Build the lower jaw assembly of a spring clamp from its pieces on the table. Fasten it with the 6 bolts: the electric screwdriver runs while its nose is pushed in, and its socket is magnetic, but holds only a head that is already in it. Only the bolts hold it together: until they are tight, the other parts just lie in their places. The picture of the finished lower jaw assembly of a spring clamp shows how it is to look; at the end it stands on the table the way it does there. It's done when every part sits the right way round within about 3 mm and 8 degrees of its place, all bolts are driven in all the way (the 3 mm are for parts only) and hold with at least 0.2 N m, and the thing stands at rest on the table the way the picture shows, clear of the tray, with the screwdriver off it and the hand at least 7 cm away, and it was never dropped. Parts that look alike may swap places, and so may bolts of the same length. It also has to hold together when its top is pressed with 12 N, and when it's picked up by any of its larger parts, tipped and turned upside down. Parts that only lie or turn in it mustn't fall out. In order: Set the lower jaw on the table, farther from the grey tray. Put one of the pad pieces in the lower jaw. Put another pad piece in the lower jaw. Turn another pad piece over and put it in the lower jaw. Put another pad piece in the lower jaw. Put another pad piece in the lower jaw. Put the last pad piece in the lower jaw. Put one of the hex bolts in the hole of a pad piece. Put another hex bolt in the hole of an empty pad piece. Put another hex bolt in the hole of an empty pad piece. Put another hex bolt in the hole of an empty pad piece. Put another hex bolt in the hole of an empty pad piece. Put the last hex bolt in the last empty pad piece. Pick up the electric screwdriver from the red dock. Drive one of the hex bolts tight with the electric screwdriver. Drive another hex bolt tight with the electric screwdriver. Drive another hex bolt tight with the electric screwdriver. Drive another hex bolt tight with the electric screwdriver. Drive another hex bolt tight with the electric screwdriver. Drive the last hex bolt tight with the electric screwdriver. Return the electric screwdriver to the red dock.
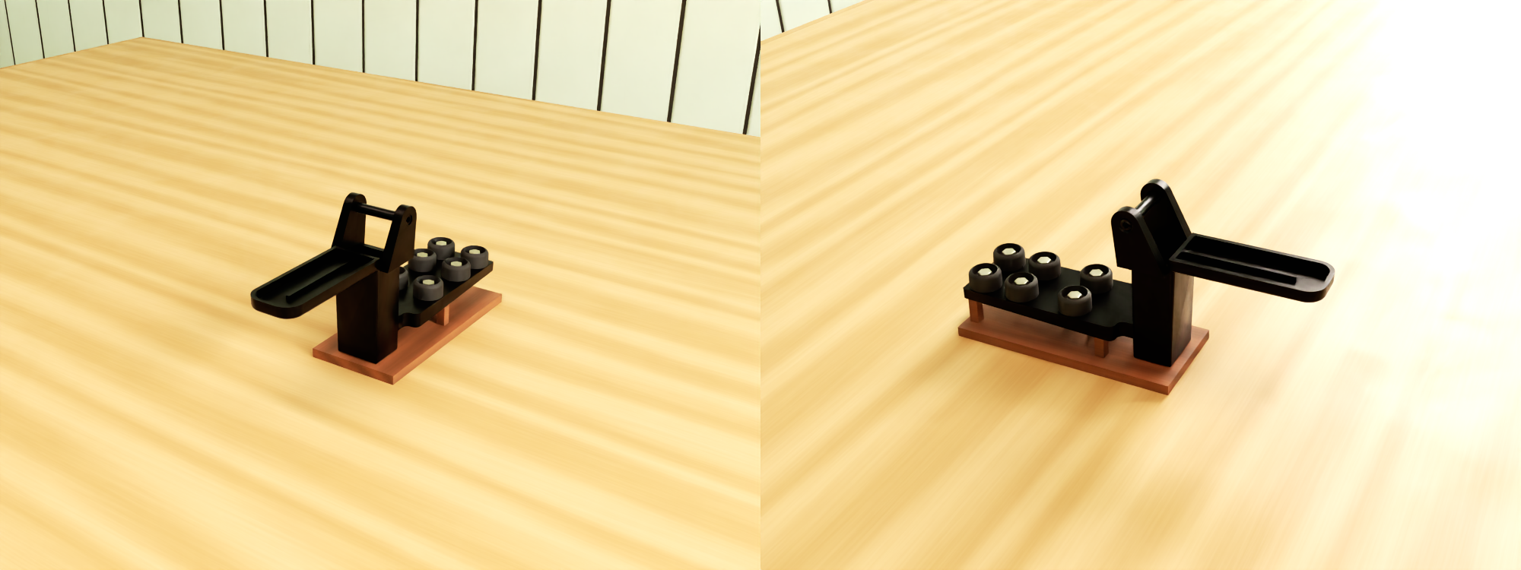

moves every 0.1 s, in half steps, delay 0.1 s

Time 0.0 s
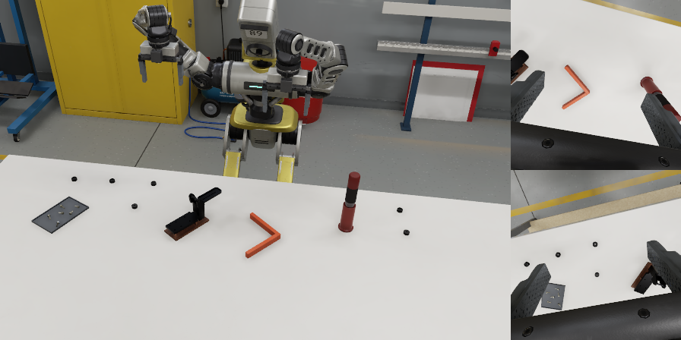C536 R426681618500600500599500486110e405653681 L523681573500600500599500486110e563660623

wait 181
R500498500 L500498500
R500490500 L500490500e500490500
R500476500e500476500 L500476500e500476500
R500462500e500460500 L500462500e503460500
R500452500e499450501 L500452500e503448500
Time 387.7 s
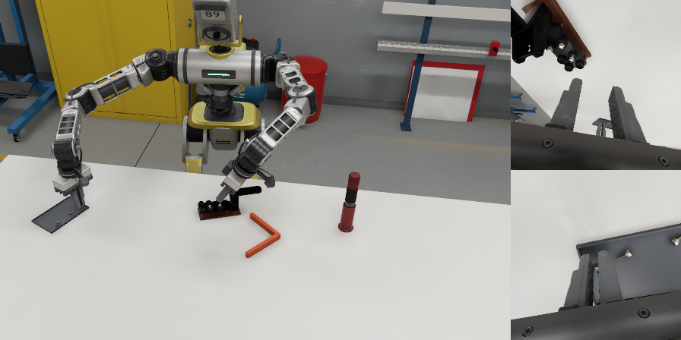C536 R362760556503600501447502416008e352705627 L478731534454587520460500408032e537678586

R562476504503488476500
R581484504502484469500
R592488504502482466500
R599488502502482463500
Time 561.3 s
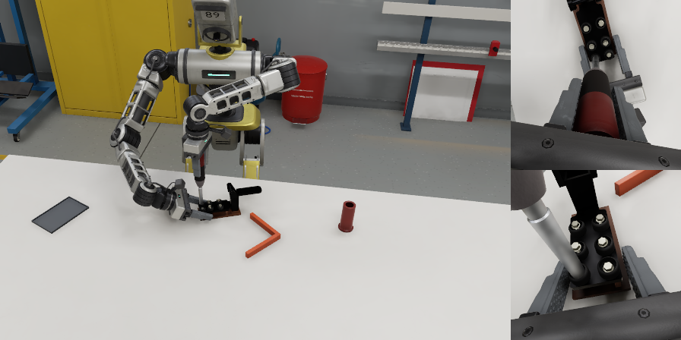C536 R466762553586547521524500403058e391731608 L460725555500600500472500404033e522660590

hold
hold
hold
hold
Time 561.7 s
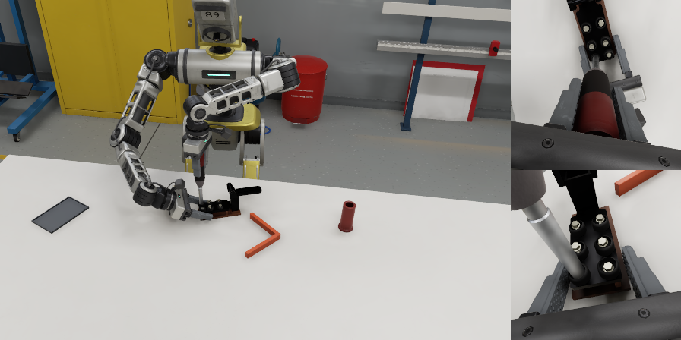C536 R466762553586547521524500403058e391731608 L460725555500600500472500404033e522660590

hold
hold
hold
hold
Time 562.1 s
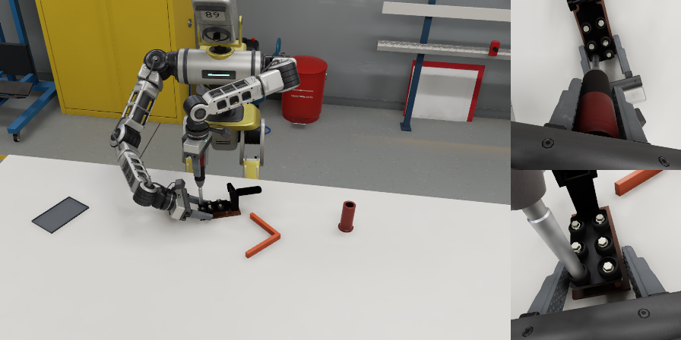C536 R466762553586547521524500403058e391731608 L460725555500600500472500404033e522660590

hold
hold
hold
hold
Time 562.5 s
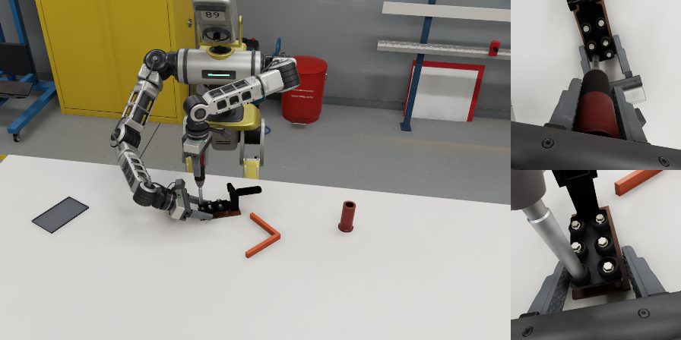C536 R466762553586547521524500403058e391731608 L460725555500600500472500404033e522660590

hold
hold
hold
hold
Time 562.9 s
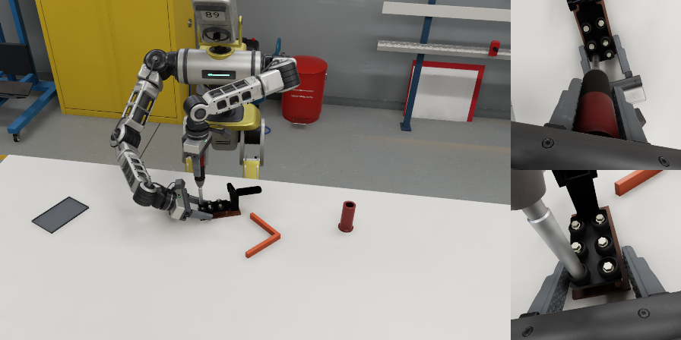C536 R466762553586547521524500403058e391731608 L460725555500600500472500404033e522660590

hold
hold
hold
hold
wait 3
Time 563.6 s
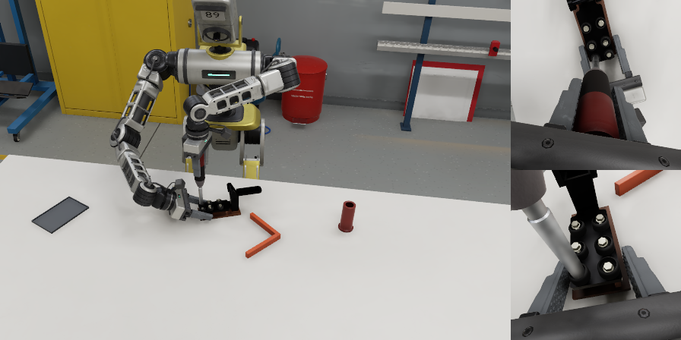C536 R466762553586547521524500403058e391731608 L460725555500600500472500404033e522660590

hold
hold
hold
hold
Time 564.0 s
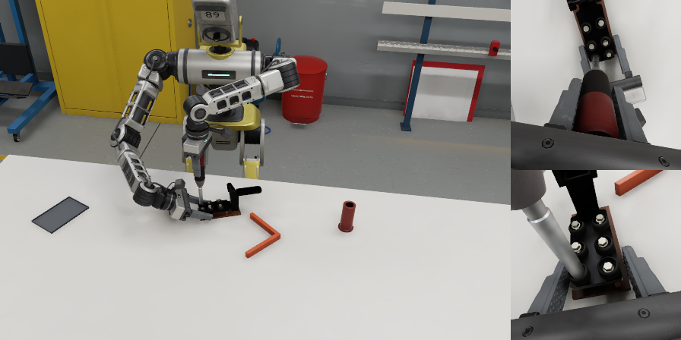C536 R466762553586547521524500403058e391731608 L460725555500600500472500404033e522660590

hold
hold
hold
hold
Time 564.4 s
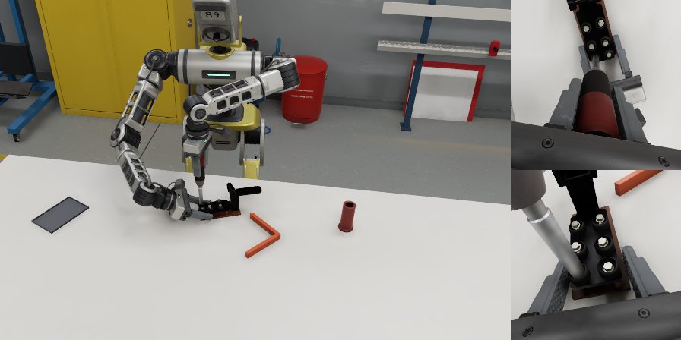C536 R466762553586547521524500403058e391731608 L460725555500600500472500404033e522660590

hold
hold
hold
hold
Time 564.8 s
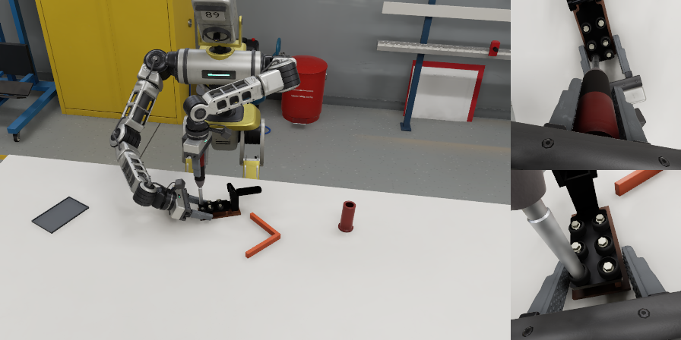C536 R466762553586547521524500403058e391731608 L460725555500600500472500404033e522660590

hold
hold
hold
hold
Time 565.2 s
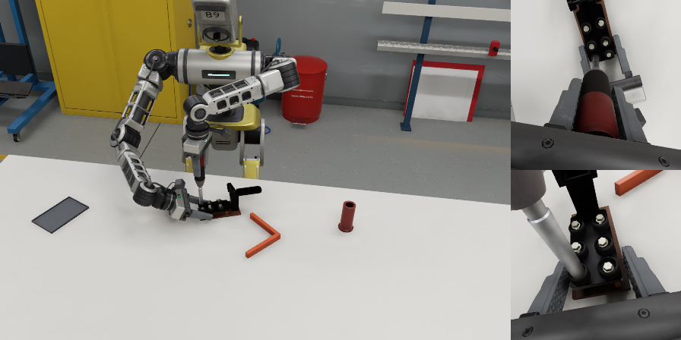C536 R466762554586547521524500403058e391731608 L460725555500600500472500404033e522660590

hold
hold
hold
hold
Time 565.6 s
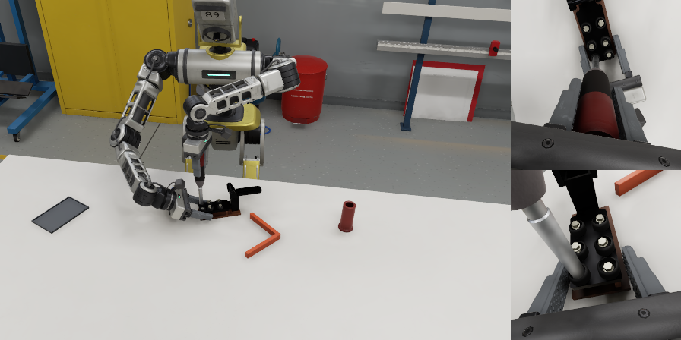C536 R466762554586547521524500403058e391731608 L460725555500600500472500404033e522660590

hold
hold
hold
hold
hold
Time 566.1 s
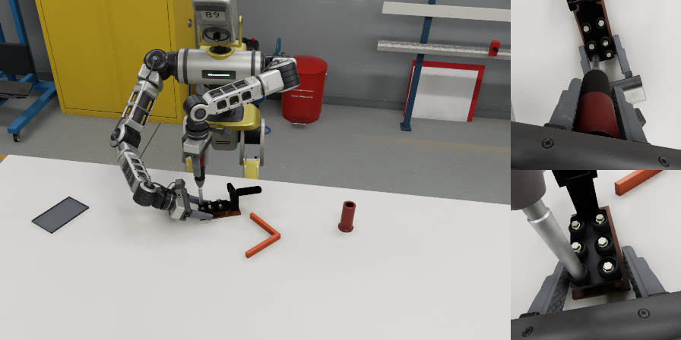C536 R466762554586547521524500403058e391731608 L460725555500600500472500404033e522660590

hold
hold
hold
hold
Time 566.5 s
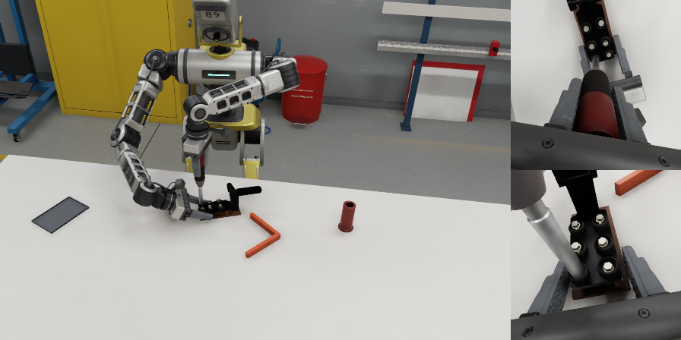C536 R466762554586547521524500403058e391731608 L460725555500600500472500404033e522660590

hold
hold
hold
hold
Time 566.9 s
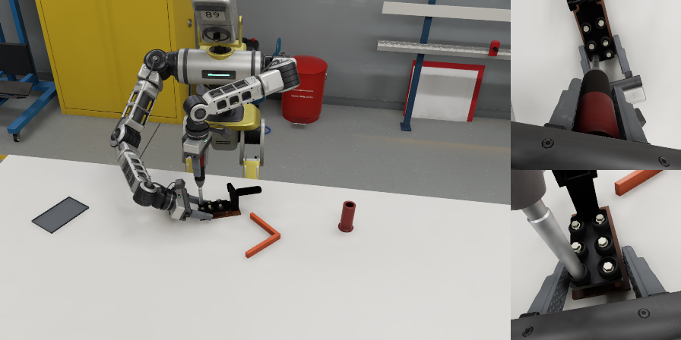C536 R466762554586547521524500403058e391731608 L460725555500600500472500404033e522660590

hold
hold
hold
hold
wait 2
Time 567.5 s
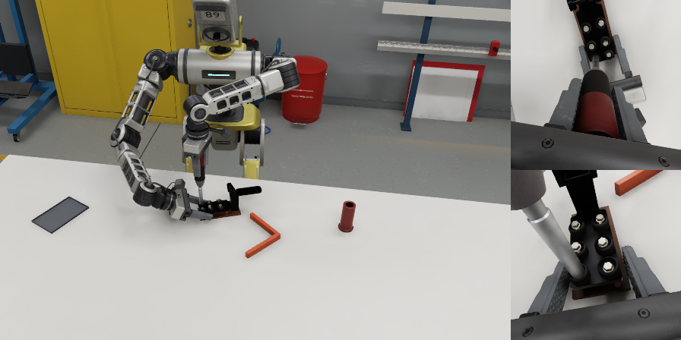C536 R466762554586547521524500403058e391731608 L460725555500600500472500404033e522660590

hold
hold
hold
hold
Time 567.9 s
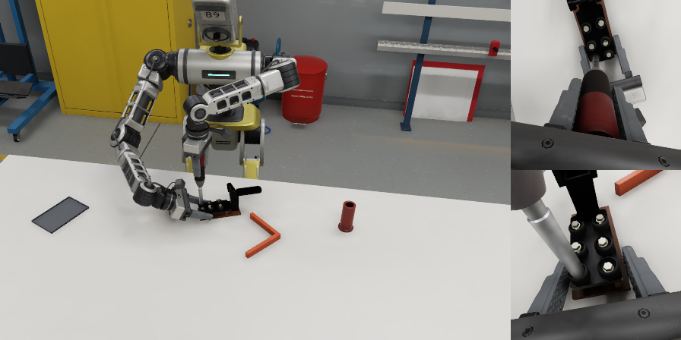C536 R466762554586547521524500403058e391731608 L460725555500600500472500404033e522660590

hold
hold
hold
hold
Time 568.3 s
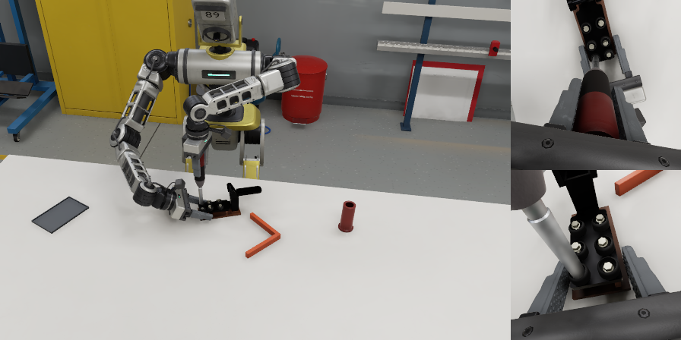C536 R466762554586547521524500403058e391731608 L460725555500600500472500404033e522660590

hold
hold
hold
hold
hold
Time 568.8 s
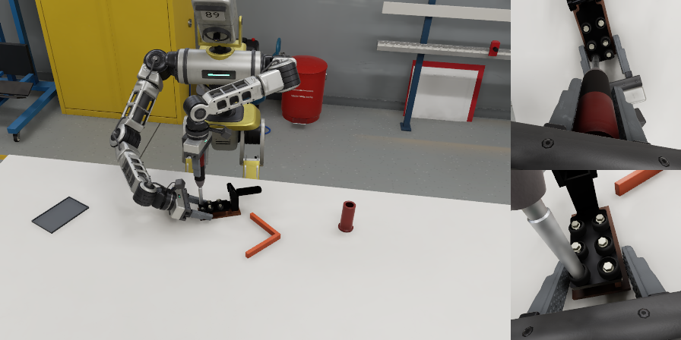C536 R466762554586547521524500403058e391731608 L460725555500600500472500404033e522660590

hold
hold
hold
hold
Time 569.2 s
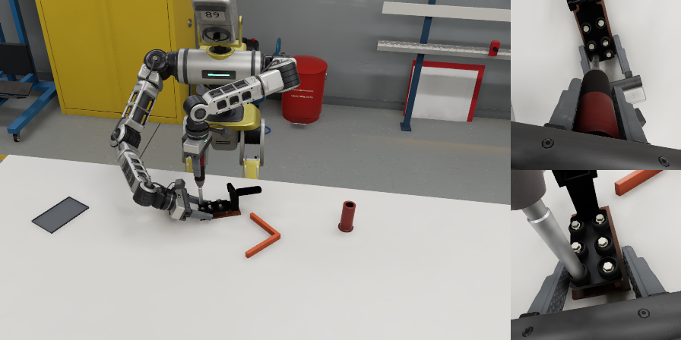C536 R466762554586547521524500403058e391731608 L460725555500600500472500404033e522660590

hold
hold
hold
hold
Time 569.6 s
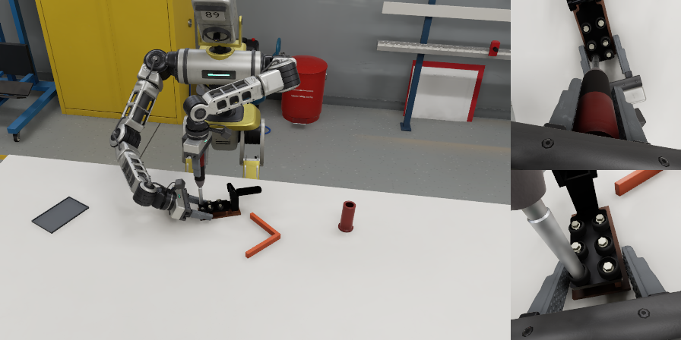C536 R466762554586547521524500403058e391731608 L460725555500600500472500404033e522660590

hold
hold
hold
hold
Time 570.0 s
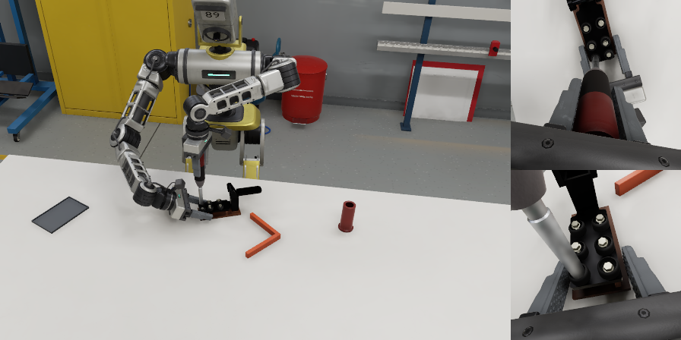C536 R466762554586547521524500403058e391731608 L460725555500600500472500404033e522660590

hold
hold
hold
hold
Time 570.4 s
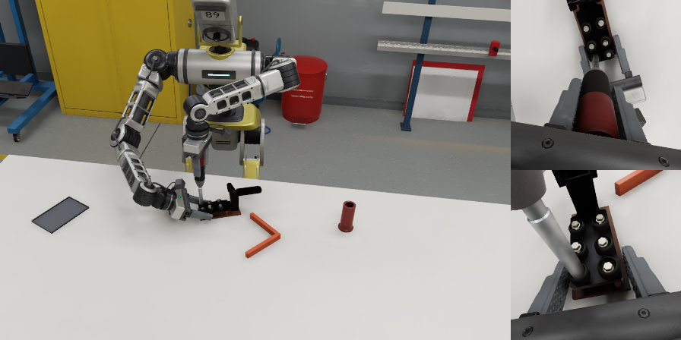C536 R466762554586547521524500403058e391731608 L460725555500600500472500404033e522660590

hold
hold
hold
hold
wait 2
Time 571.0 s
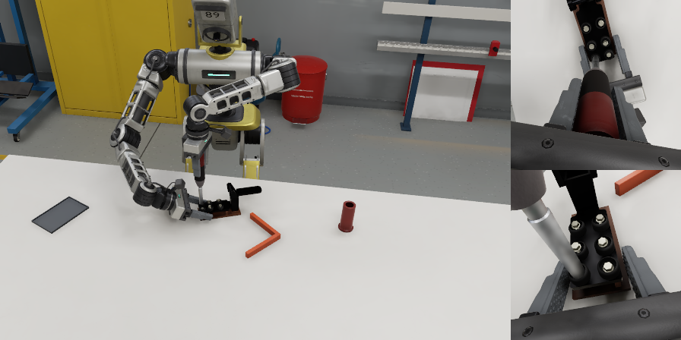C536 R466762554586547521524500403058e391731608 L460725555500600500472500404033e522660590

hold
hold
hold
hold
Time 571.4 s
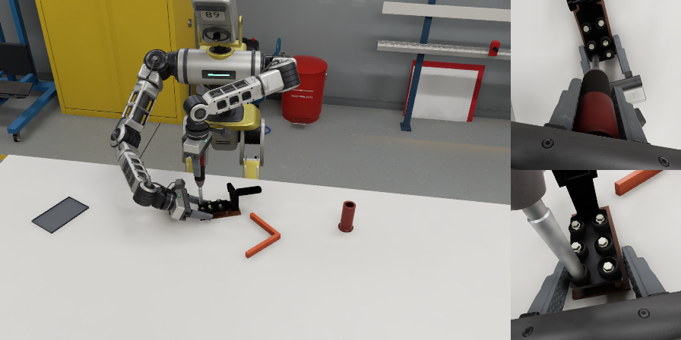C536 R466762554586547521524500403058e391731608 L460725555500600500472500404033e522660590

hold
hold
hold
hold
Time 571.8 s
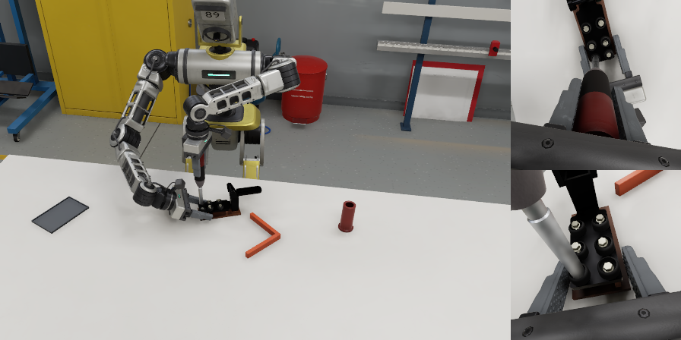C536 R466762554586547521524500403058e391731608 L460725555500600500472500404033e522660590

hold
hold
L501504501
L503498500
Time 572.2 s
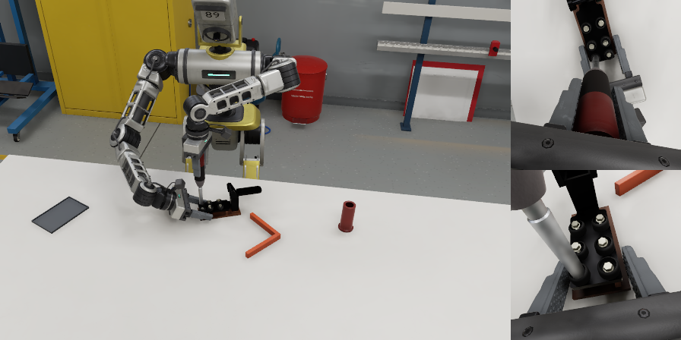C536 R466762554586547521524500403058e391731608 L460725555500600500472500404033e522660590

L506490500500506500500
L511480502500512500500
L521470506501520499500
L531470507500528497500
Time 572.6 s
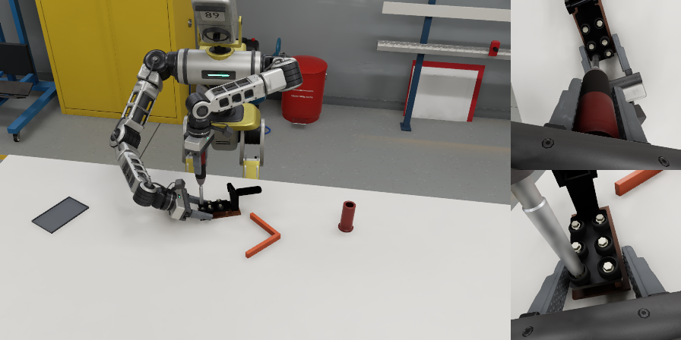C536 R466762553586547521524500403058e390731608 L461722556499600500466500406033e524659590

L524488503500524500500
L513502501500512500500
L504508501501504499500
L500508503
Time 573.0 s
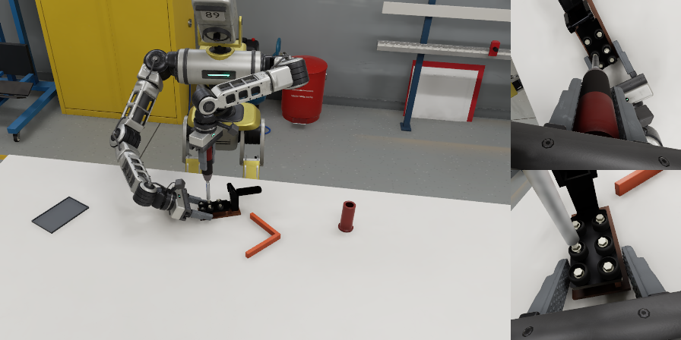C536 R466762553586547521524500403058e390731608 L466720556500600500453500412033e529658591

hold
hold
hold
hold
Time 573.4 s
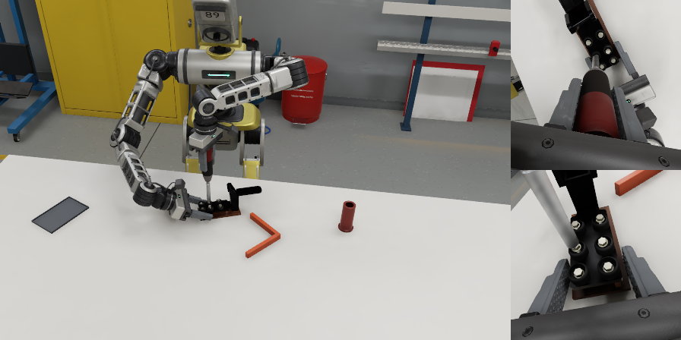C536 R466762553586547521524500403058e391731608 L466721557501600500453501412033e528658590

hold
hold
hold
hold
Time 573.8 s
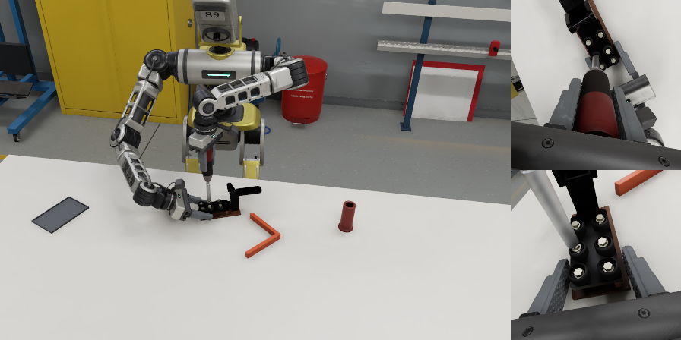C536 R466762553586547521524500403058e391731608 L465721557501600500453501412033e528658590

hold
hold
hold
hold
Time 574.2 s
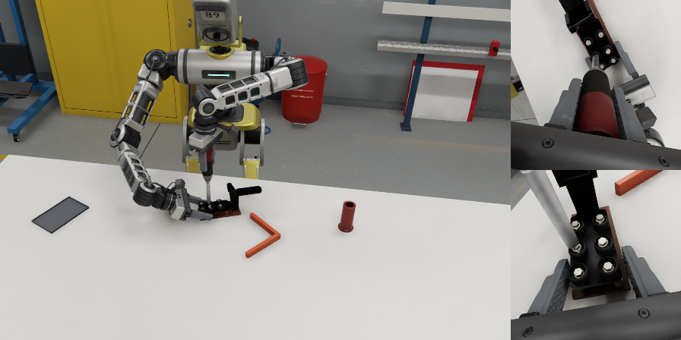C536 R466762553586547521524500403058e391731608 L465721557501600500453500412033e528658590

hold
hold
hold
hold
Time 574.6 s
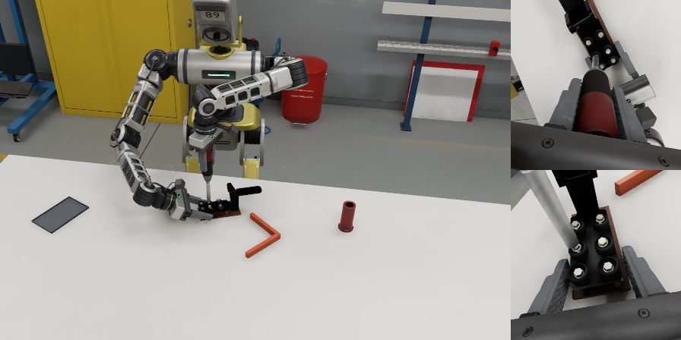C536 R466762553586547521524500403058e391731608 L465721557501600500453500412033e528658590

hold
hold
hold
hold
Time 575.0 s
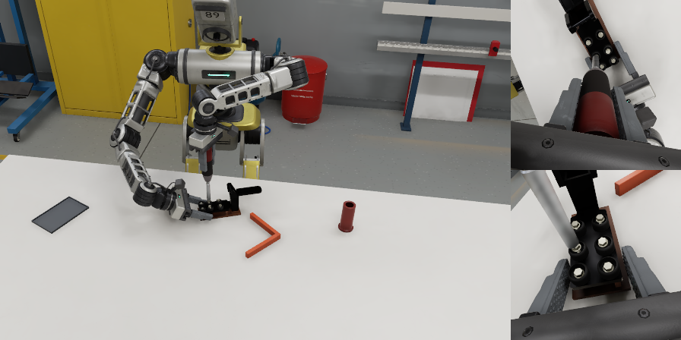C536 R466762553586547521524500403058e391731608 L465721557501600500453500412033e528658590

hold
L501500499
L500502497
L500504497
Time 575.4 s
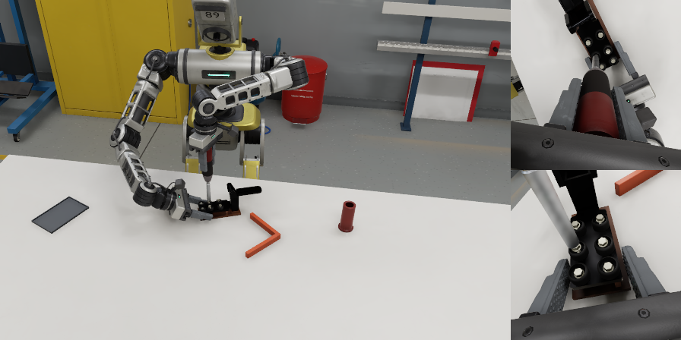C536 R466762553586547521524500403058e391731608 L466721557501600500453500412033e528658590

L500504500
L500504500499502501500
L503502500
L503500500500518500500
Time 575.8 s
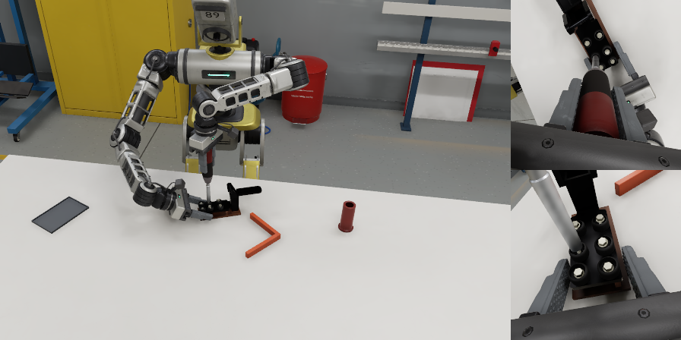C536 R466762553586547521524500403058e391731608 L466722556500600500452500412033e529659590

L501500499500536500500
L499500499500550500500
L499500499500560500500
L499502499500562500500
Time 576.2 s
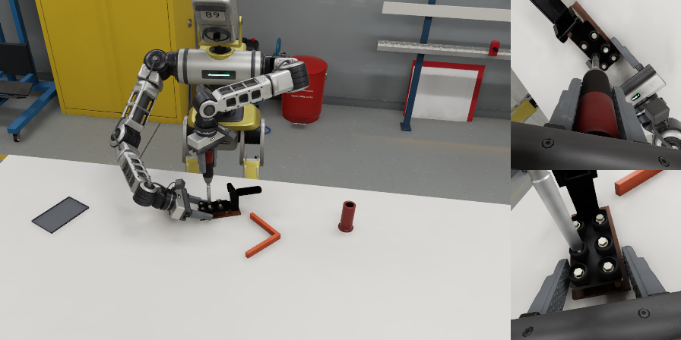C536 R466762553586547521524500403058e391731608 L466722556500600500428500431033e529660590

L499502499500562500500e500504497
L499502499500560500500
L497502500500556500500
L499500501500550500500
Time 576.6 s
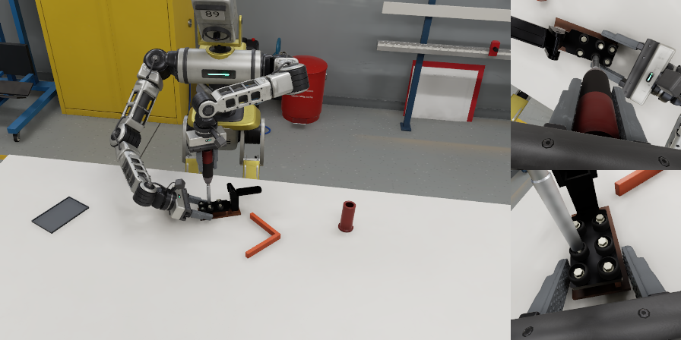C536 R466762553586547521524500403058e391730608 L465722556500600500404500471033e529662589

L500500500501544501500
L500500500501518501500
L501502501500486500500
L501502501500466500500
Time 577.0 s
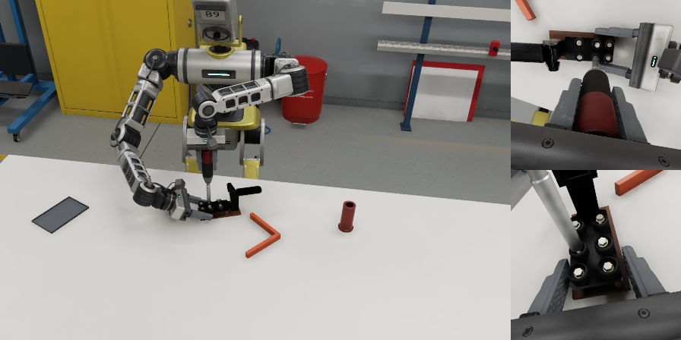C536 R466762553586547521524500403058e391730608 L465722556500600500400500492033e529663589

L503502500500456500500
L501502499500454500500
L501502499500454500500
L501502499500452500500
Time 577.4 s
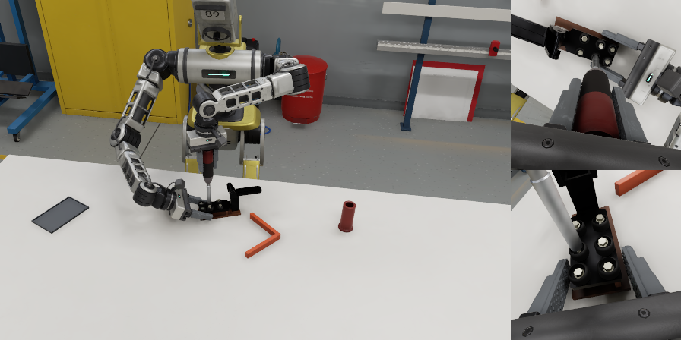C536 R466762553586547521524500403058e391730608 L466722556500600500408500460033e530662589

L500502500500452500500
L500502500500452500500
L500502500500454500500
L500502500500454500500
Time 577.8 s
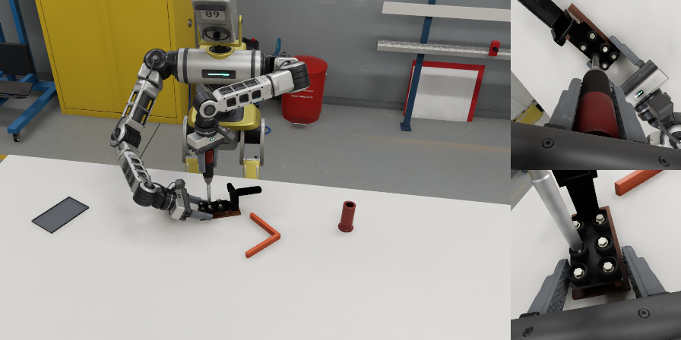C536 R466762553586547521524500403058e391730608 L466722556500600500429500429033e530660590

L500502500500452500500
L500500500500452500500
L500500500500456500500
L500498500500468500500
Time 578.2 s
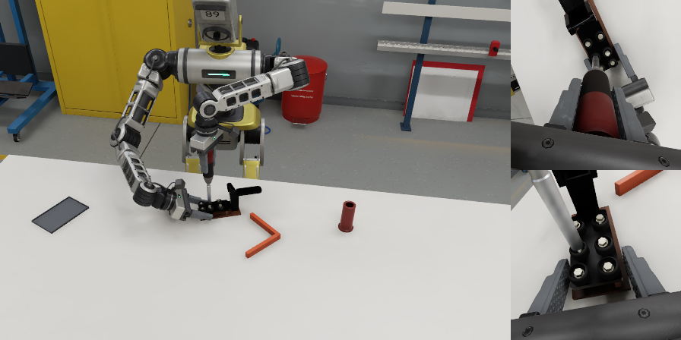C536 R466762553586547521524500403058e391730608 L466722556500600500459500409033e529659590

L500496500500480500500
L499494501500490500500
L497492500
L496492502
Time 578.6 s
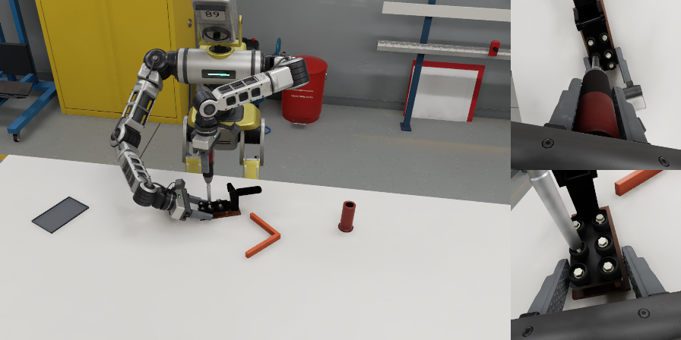C536 R466762553586547521524500403058e391730608 L466722557500600500472500404033e529658590

L496494502
L497496503
L499496501
hold
